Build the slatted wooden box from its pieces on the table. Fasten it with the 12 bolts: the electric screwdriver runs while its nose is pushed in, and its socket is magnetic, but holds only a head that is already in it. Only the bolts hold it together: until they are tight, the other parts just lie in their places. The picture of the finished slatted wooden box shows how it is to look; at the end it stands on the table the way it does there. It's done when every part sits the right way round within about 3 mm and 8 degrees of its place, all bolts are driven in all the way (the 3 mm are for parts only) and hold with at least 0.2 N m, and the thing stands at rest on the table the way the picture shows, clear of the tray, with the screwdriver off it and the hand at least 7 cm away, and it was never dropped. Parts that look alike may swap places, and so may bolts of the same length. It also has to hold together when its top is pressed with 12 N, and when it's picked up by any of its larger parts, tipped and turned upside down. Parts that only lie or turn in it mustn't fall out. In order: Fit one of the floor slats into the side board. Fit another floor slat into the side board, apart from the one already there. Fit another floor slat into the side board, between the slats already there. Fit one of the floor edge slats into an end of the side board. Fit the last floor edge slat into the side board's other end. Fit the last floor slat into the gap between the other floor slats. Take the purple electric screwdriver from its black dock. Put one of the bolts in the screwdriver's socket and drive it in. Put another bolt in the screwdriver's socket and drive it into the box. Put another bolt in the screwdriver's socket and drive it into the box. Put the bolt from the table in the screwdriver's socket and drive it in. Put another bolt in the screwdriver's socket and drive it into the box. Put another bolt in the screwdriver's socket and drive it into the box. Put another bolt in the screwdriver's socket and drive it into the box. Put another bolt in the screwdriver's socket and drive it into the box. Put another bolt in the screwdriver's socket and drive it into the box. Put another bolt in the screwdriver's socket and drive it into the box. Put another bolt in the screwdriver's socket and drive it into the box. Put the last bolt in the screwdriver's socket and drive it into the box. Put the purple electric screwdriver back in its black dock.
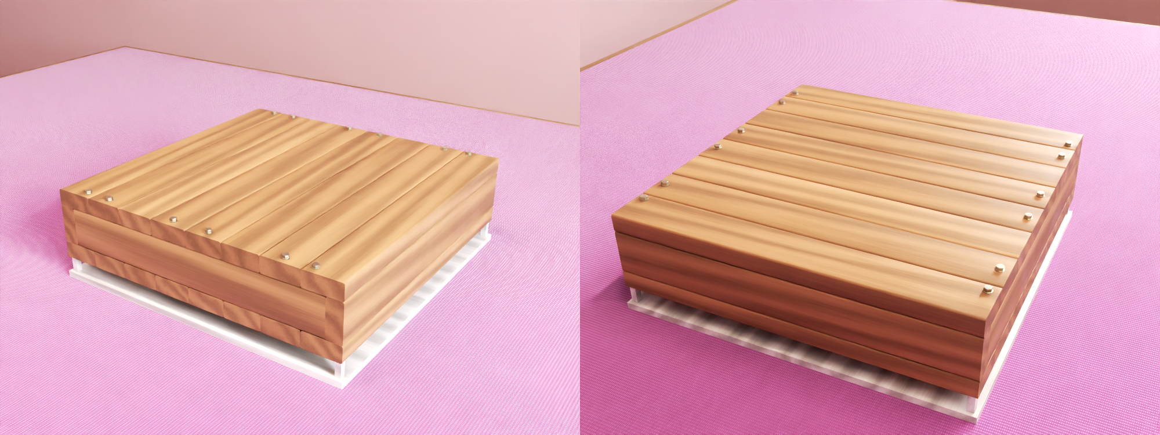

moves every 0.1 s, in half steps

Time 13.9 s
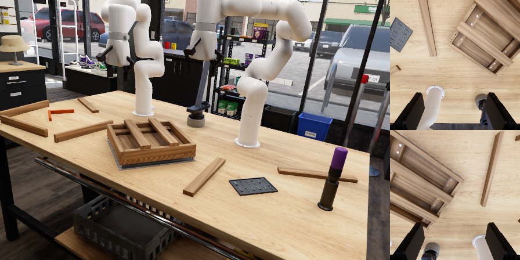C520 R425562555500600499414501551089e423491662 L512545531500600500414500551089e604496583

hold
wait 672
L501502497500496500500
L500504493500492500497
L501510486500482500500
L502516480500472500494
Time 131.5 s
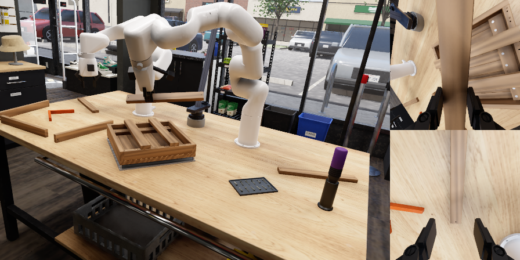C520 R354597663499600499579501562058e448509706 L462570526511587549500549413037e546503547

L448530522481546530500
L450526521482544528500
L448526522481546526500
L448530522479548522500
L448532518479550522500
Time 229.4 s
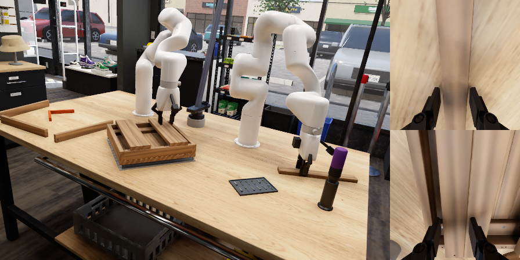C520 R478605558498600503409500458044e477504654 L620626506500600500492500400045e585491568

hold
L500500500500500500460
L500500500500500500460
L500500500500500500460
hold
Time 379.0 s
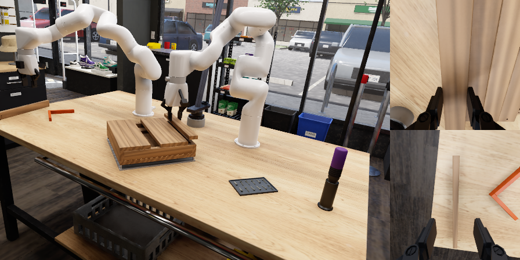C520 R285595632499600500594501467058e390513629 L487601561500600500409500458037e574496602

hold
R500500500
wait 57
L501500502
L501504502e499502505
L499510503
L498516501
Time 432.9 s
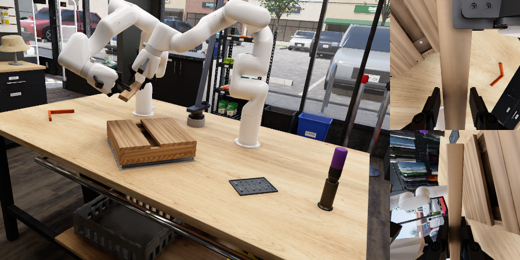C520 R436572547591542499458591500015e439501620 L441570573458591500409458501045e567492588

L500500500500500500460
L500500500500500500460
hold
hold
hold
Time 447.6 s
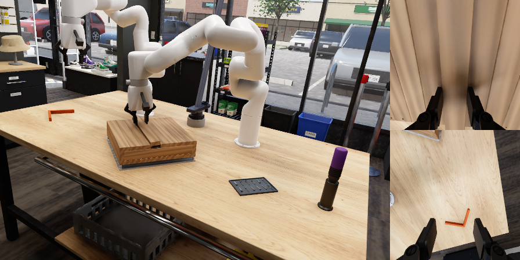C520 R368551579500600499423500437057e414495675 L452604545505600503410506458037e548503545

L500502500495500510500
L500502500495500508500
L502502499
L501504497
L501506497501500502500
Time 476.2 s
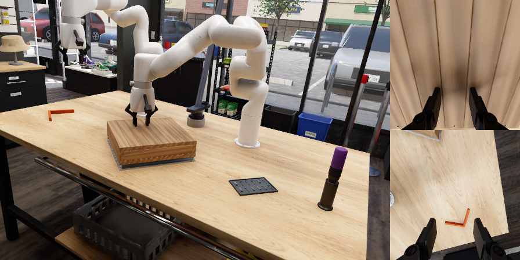C520 R368551579500600499423500437057e414495675 L452605545498600503409500458044e550501546

L500488500
L502474496501500497500
L506464491501498497500
L518454484500496496500
L531450481499494491505
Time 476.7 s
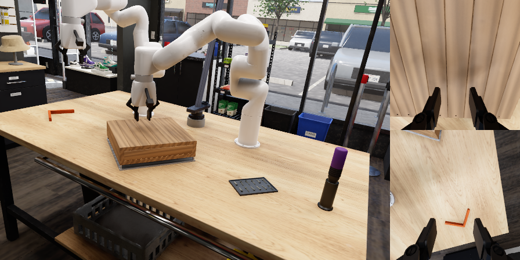C520 R368551579500600500423500437057e414495675 L454599544500600503410501457044e553499549

L547448474499490487500
L562456467500486481503
L573466458498484478500
L581476448497482476500
L586486445497480476500
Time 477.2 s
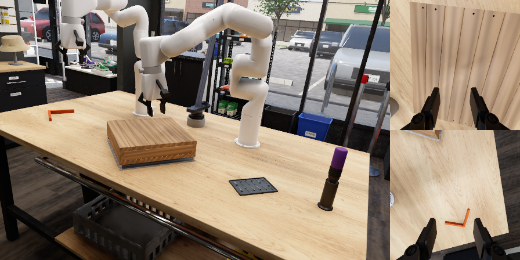C520 R368551579500600500423500437057e414495675 L472588533517599502418515444047e560494557

L587492447497482476500
L585494451497482476500
L589496450494482475504
L592500447494482475500
L589502446494484475505
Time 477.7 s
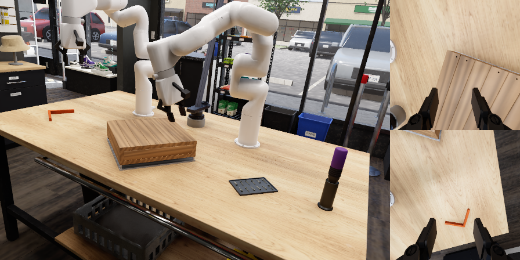C520 R368551579500600499423500437057e414495675 L494586520536593502432527432052e563493561

L590502440492482475500
L587502443490484476500
L590502443490484476500
L591502442491484477500
L589502446491486477505
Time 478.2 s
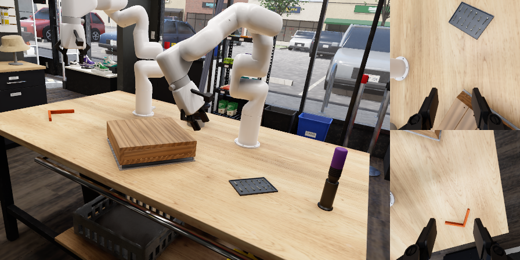C520 R368551579500600499423500437057e414495675 L517587505553585502450534420054e565493560

L589500446488486477504
L589502446488486477500
L584502446488486477500
L583502447488488477500
L585502448486488478500
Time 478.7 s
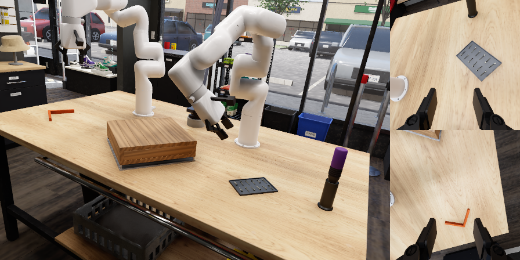C520 R368551579500600499423500437057e414495675 L538587492568573502466534412056e566494555

L584502449485490479500e510506475
L587504447484490477500
L587504447484490477504
L589504446484490477500
L589508446485490479500
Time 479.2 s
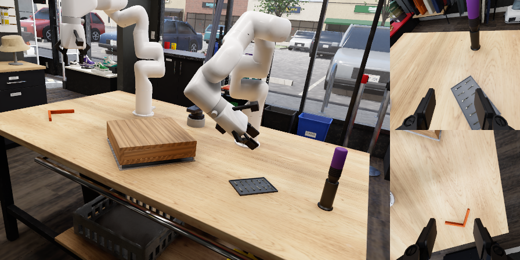C520 R368551579500600499423500437057e414495675 L564588477582557500483526405060e568496547

L584510446484492477500
L583506447484492477500
L586500445482494478500
L591498445482494478500
L585502448482494478503
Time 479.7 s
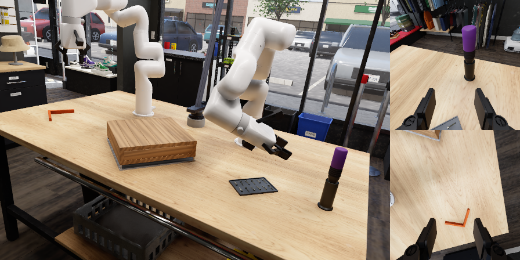C520 R368551579500600499423500437057e414495675 L584589464591542500493515401060e570500538

L583506452482496478503
L577504453483496480503
L562504460487498482497
L547502466489498486500e511520472
L533502477492500491500
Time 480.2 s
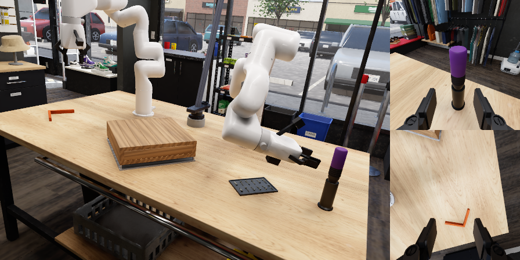C520 R368551579500600499423500437057e414495675 L603590453597526500499502400058e572506529

L522500486494500494500
hold
hold
hold
hold
L500500500
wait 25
L503500501
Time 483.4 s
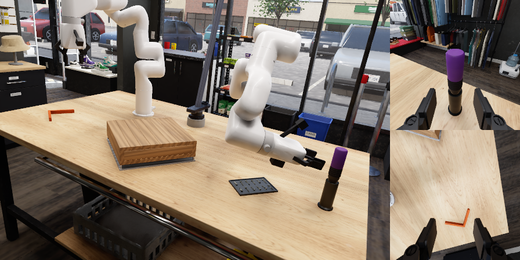C520 R368551579500600499423500437057e414495675 L605590452597524499499500400058e573507528

L507502500
L516506500
L525514499
L537520499
L547524500
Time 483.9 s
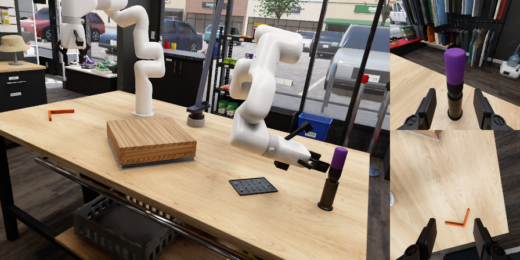C520 R368551579500600499423500437057e414495675 L610593452597524499499500400058e574507527

L554524500
L547524500
L540518497
L531512497
L523510500
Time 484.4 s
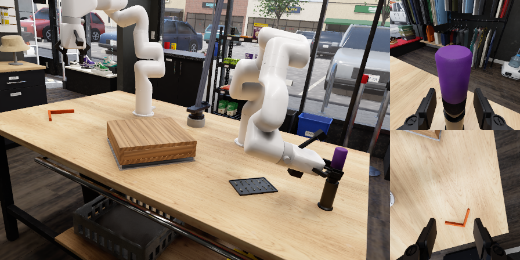C520 R368551579500600499423500437057e414495675 L621598451597524499499500400058e578509526

L512506500
L509504499
hold
hold
L498500501500500500460
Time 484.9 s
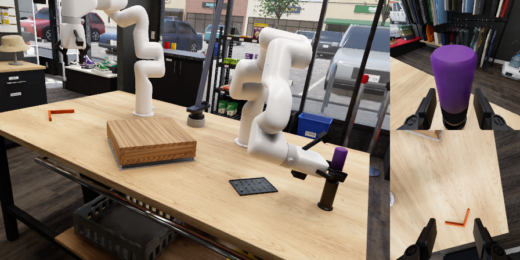C520 R368551579500600499423500437057e414495675 L623599451597524499499500400058e578509525

L498500501500500500460
L500500500500500500460
L500500500500500500460
L500500500500500500460
L500500500500500500463
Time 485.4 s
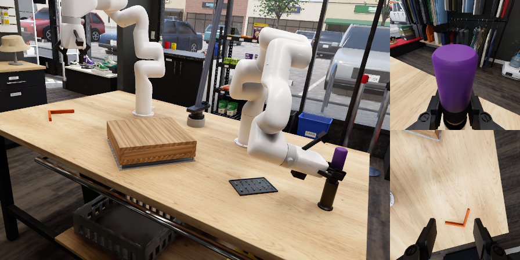C520 R368551579500600500423500437057e414495675 L623599451597524499499500400036e578509525

hold
hold
hold
hold
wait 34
R502500499500494500500 L500494500
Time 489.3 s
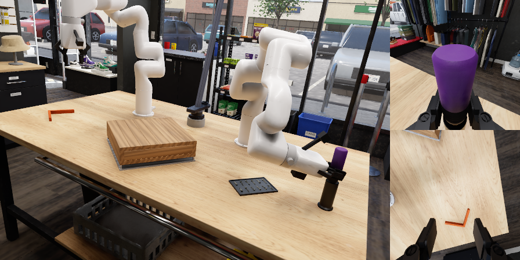C520 R368551579500600500423500436057e414495675 L623599451597524499499500400036e578509525

R506496499500488500500 L500488500
R513490494498480501500 L500474500
R519484493498470501500 L500460500
R529480490499458503500e484508512 L502444499
R538474489498448504500 L503434501
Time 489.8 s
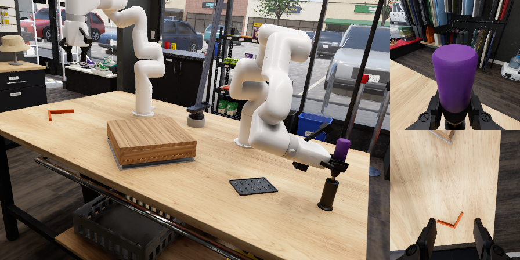C520 R373548577499600498443498418057e412496677 L623590451597524499499500400036e578505529

R542474488497442502500 L503426501
R547476488497436502500 L501422502
R548480487498436504500e474514511 L493426504500496500500
R551480488496434505500 L484428512498492501500
R549484489497438507500 L470436523499488503500
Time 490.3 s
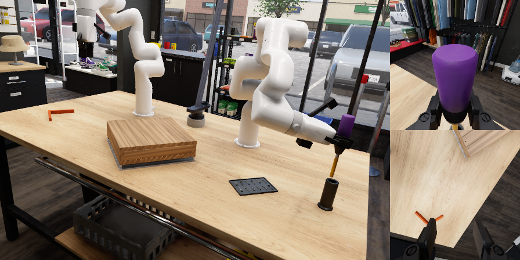C520 R385542574498600494497494400057e406499680 L621571453597525502502500400036e577499539

R550484486497436507500e477512500 L457440533499484503500
R552486485499436505500 L441454541499478505500
R548486487499436505500 L424464548499472505500
R552486485497436507500e476510491 L415476556499468505500
R552486485498436508500 L410486560498466504500
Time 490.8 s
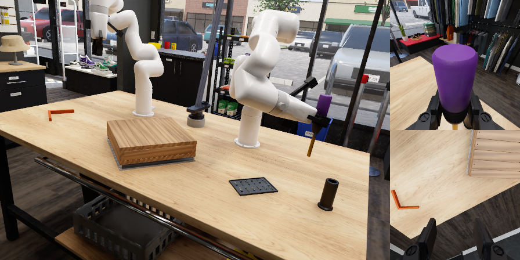C520 R397538571496599490548493412057e401502680 L606561464594529520521499402036e573497543

R553486484498436508500e478508483 L410494560499468503500
R556488480498436508500 L411496561500468504500
R550490482499438510500e481504476 L415498561499468503500e487514475
R552488482499438510500 L417498560499466503500
R552490485499438510500 L417502560501468502500
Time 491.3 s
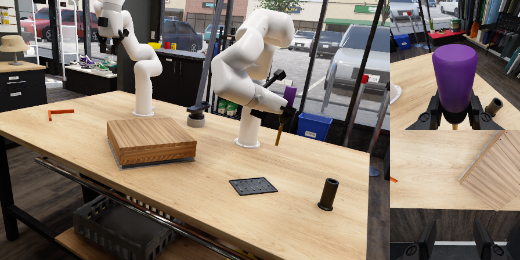C520 R413535566494599486591499458057e396503675 L582560481582533546549498413036e569500538

R551492488499436510500e483506475 L415502561501468502500
R554494488500436512500 L418506562501468502500
R553496487500438512500 L421510559501468502500
R557496486500436512500e490502469 L418510562501468502500
R554496488500438512500 L415510561503470501500
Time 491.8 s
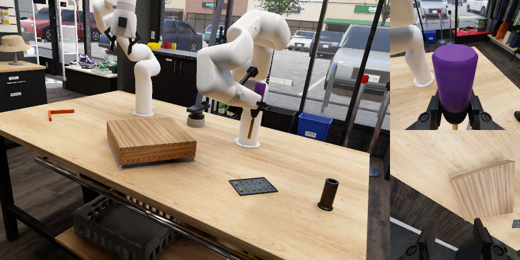C520 R427533563493598482598510515057e393504668 L560562497567535565570499429036e564503535

R551494488498440513500e490502469 L413506557503470501500
R554494488499438514500 L412506559503468501500
R553494487500436516500 L414504559503468501500
R554494488502436515500e501498464 L419504559503468501500
R555496487502438515500 L419506559504468500500
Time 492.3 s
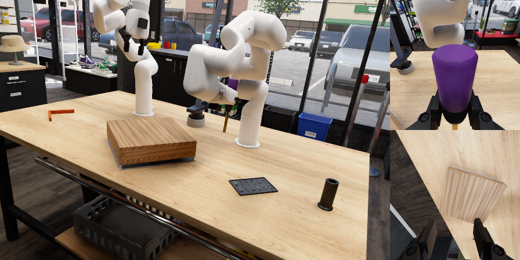C520 R441532560491597478573521565057e392504659 L539563512548534581586500449036e561504535

R552498485500438516500 L414508559504468500500
R554500486500436516500e506498464 L411508561504468500500
R553502487500438516500 L414506562504468500500
R552502485500440516500 L415504561504468500500
R554502486501438518500e515496463 L415506561503468498500
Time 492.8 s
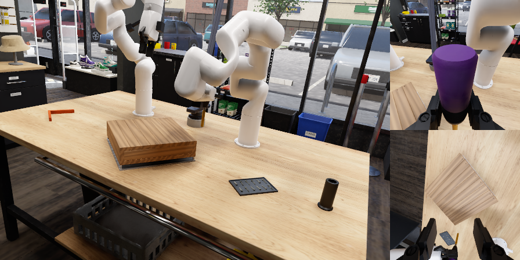C520 R454532557490596474528528592057e394502650 L519565526528531591596501470036e560502538

R554502486501438518500 L414506562505468497500
R554504486501440518500 L415506561506468499500
R557506486503438520500e523494465 L417504560506470499500
R557508486503438520500 L421504555506472499500
R553508487503440520500 L431504544506474499500
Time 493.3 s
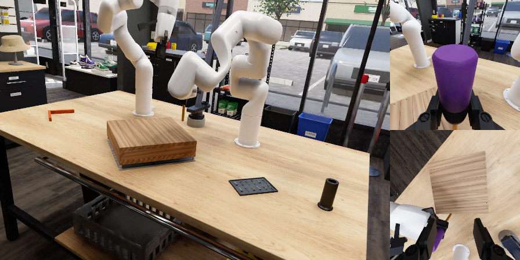C520 R469534553489595470464524590057e400501641 L495566543502526596600500497036e559499543

R554510488503440520500e523496469 L441504534504478500500
R553512487502440522500 L457502522503484501500
R548514483502440522500e525500468 L474502516502490499500
R550514486503442520500 L490502506
R541520487503446520500 L497500502
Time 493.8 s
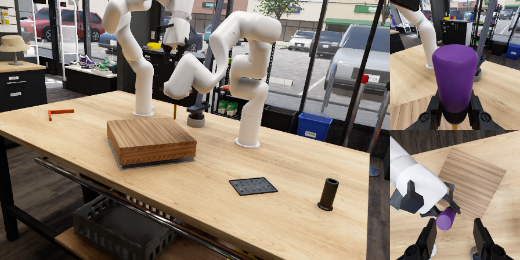C520 R482537549488594467420511559057e407500633 L487567547493525597600500508036e559498546

R536520490501454518500
R528516492501462513500e512504481
R518510491501474509500
R511506495500484504500
R511502498499492503500
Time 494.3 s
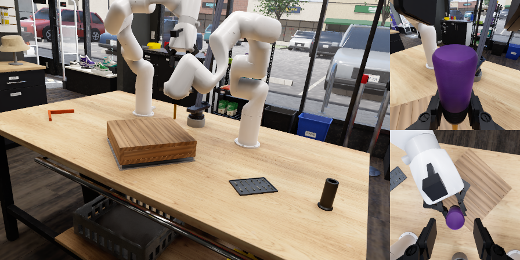C520 R488540547488593465407501536057e411500629 L487567547493525597600500508036e559498546

hold
R500500500500500500500
hold
hold
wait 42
R499504498
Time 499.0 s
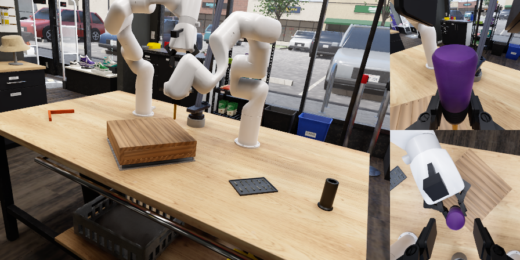C520 R488540547488593465407501536057e411500629 L487567547493525597600500508036e559498546

R499510498
R499522498
R500532500
R498542501e487508494
R496546500
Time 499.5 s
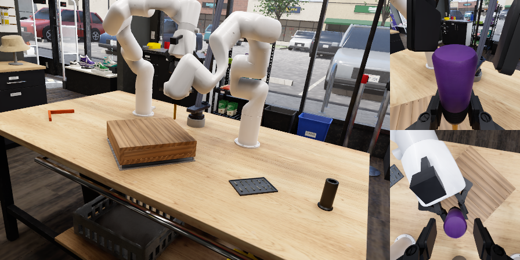C520 R488548547488593465407501536057e409501629 L487567547493525597600500508036e559498546

R497544499
R500536500
R500528500
R497520499
R500512500
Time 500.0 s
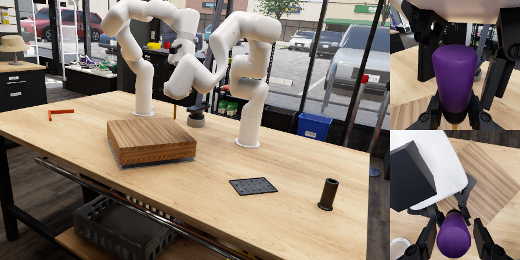C520 R487556547487593465407501536057e408502628 L487567547493525597600500508036e559498546

R499506498
hold
hold
R501500502500500500460
R501500502500500500460
R500500500500500500460
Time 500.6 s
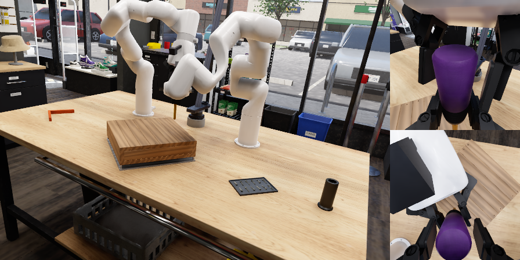C520 R487556547488593465407501536057e408502628 L487567547493525597600500508036e559498546

hold
R500500500500500500460
R500500500500500500460
hold
hold
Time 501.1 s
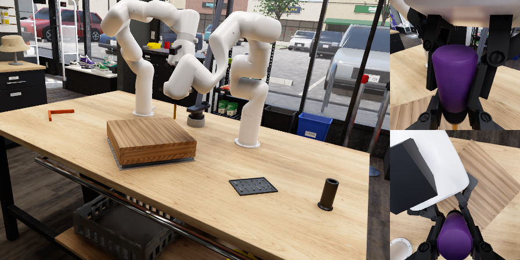C520 R488556547488593465407501536036e408502628 L487567547493525597600500508036e559498546

hold
hold
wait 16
L500500500501500502522
hold
hold
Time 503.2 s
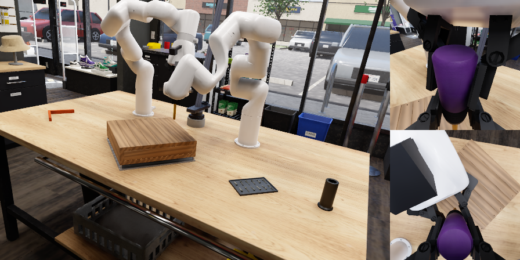C520 R487557547487593465407501536036e408502628 L487567548493524597600500508039e559498546

L502500499500500500500
hold
hold
hold
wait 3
L500498500
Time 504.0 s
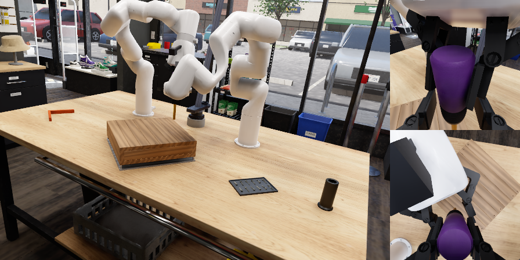C520 R487557547488593465407501536036e408502628 L487567547493524597600500508058e559498546

L500498493
L501496486
L502494473
L501490464500500500503
L506488447497500499503
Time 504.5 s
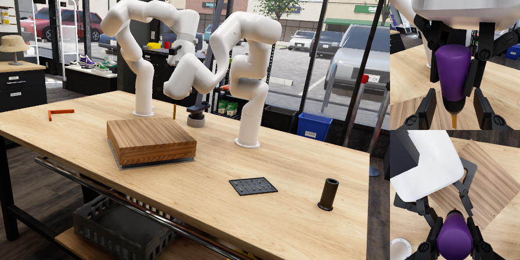C520 R487557547488593465407501536036e408502628 L488565542492524597600500508058e559499543

L510488435495500499495
L518494426489500497500
L524504424485500498489
L532514429478500495500
L542524430473498493481
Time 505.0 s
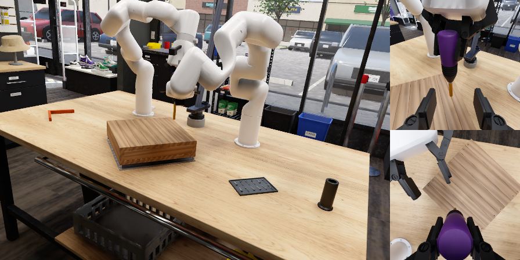C520 R487557547488593465407501536036e408502628 L492565526493533594600499508058e559502538

L550534432465498493500
L557542435463498492485
L562548441463498492500
L566554443461498493492
L567554448461498493500
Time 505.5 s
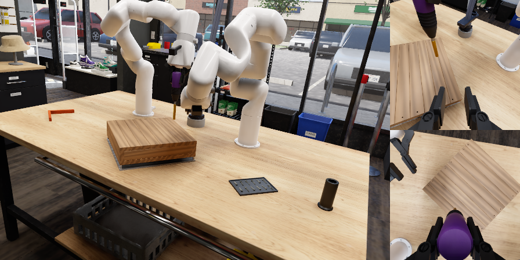C520 R487557547488593465407501536036e408502628 L508577508494563577599495512026e563499542

L566552451460498492492
L568554450460498492500
L565552453461498493489
L565554456461496493500
L568554454459496494500
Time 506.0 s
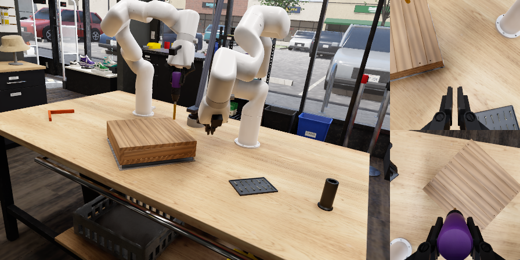C520 R487557547488593465407501536036e408502628 L523589496497583555599494515007e568494551

L567556457459496494500
L568554458459496494500
L568552458459496494500
L570552457459496494500
L566550458460496496500
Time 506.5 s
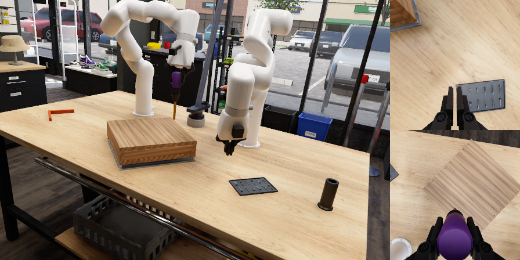C520 R487557547488593465407501536036e408502628 L543604483500598520598496521005e572492560

L558544460463496497500
L552536466468496498500
L542530472476496498500
L530520480483496499500
L518512487487498498500
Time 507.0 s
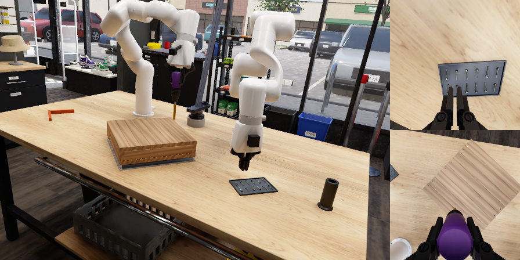C520 R487557547488593465407501536036e408502628 L555613475502600497597499525005e574492560

L508506493
hold
hold
hold
hold
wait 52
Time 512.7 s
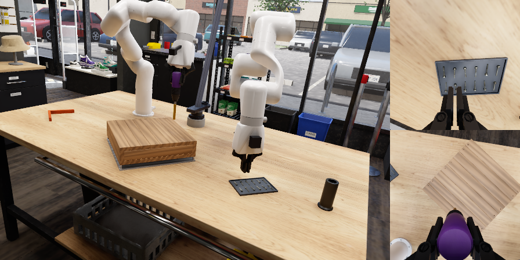C520 R487557547488593465407501536036e408502628 L556614474502600493597500525005e574492560

L500506500
L499516498
L500532500500502500500
L498542501
L499544503500502500500
